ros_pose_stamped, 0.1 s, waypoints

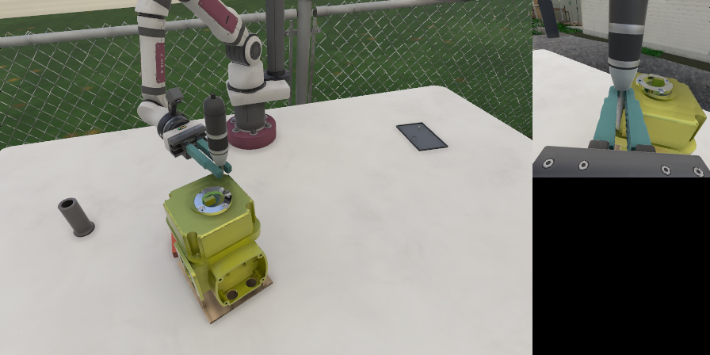R 417 -123 207, 85 51 -15, 52 -86 1, 10. Camera 866 -125 561, -74 15 -65, 22 97 -4
pose: {position: {x: 0.4171, y: -0.1230, z: 0.2066}, orientation: {x: -0.731, y: -0.207, z: -0.627, w: 0.172}}
gripper: {position: 0.0098}

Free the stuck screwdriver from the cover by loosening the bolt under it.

pose: {position: {x: 0.4175, y: -0.1229, z: 0.2073}, orientation: {x: -0.722, y: -0.229, z: -0.622, w: 0.198}}
gripper: {position: 0.0000}
